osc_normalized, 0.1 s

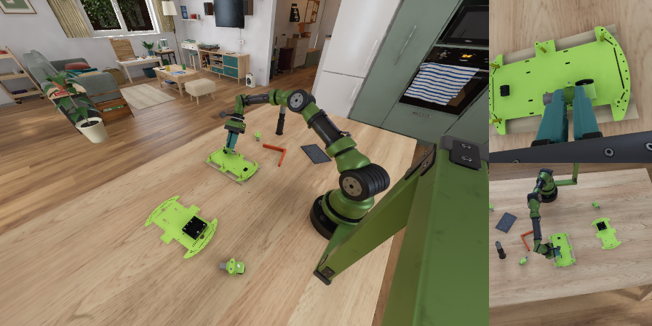R 535 3 70, -16 56 -82, 99 7 -14, 13. Camera 37 439 553, 50 -54 -67, -73 -68 0

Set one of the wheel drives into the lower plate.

[-0.002, -0.001, -0.009, -0.033, -0.019, 0.002, 1.00]
